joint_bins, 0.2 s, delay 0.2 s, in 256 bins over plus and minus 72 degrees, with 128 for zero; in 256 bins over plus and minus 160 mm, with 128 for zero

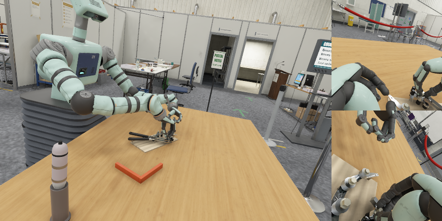R joints 62 36 -53 82 63 -62 34, 619 -80 45, 9 -3 -100, 80 60 6, 3, tips 12 32 104, 19 49 105, 5 46 105. L joints 46 13 -5 65 92 -70 27, 615 40 73, -22 -84 -50, -97 25 0, 4, tips 14 -27 91, 15 -52 92, 5 -36 62. Torso joints 206. Base. Camera 739 -945 449, -16 94 -30, 97 21 14

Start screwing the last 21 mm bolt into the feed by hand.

125 115 135 125 116 98 170 1 128 128 128 128 128 128 128 128 128 128 128 128 128 128 128 128 14 128 128 128 128 128 128 128 128 128 128 128 128 128
